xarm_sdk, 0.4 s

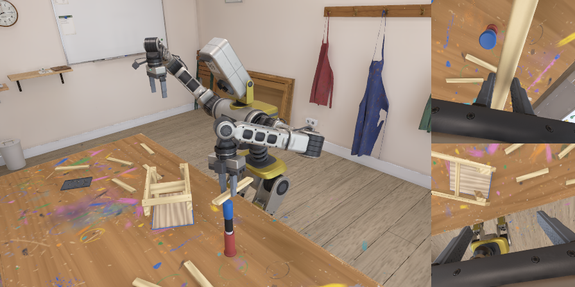R 348 -204 497, 0 0 -100, 0 -100 0, 110. L 411 413 311, 5 11 -99, -34 94 8, 27. Base. Camera 879 1106 868, -48 -77 -42, -83 55 -6
right.set_servo_cartesian([347.9, -204.0, 497.0, 180.0, 0.0, -0.1])
right.set_gripper_position(850)
left.set_servo_cartesian([410.5, 413.4, 311.2, 175.2, 4.9, -160.6])
left.set_gripper_position(208)
base.move(0.0, 0.0, 0.0)

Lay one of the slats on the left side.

right.set_servo_cartesian([348.0, -204.2, 497.0, 180.0, 0.0, -0.1])
left.set_servo_cartesian([438.9, 321.3, 332.7, 172.1, 5.4, -173.4])
left.set_gripper_position(0)
